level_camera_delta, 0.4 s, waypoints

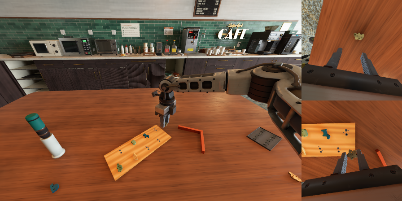R 71 372 406, 0 100 0, 63 1 78, 28. L -597 380 142, 1 100 0, -33 0 94, 53. Base. Head -14 31. Camera 456, 0 51 86, 100 0 0

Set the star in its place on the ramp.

R457535526500524501472 L447537499500502501500 B500500500
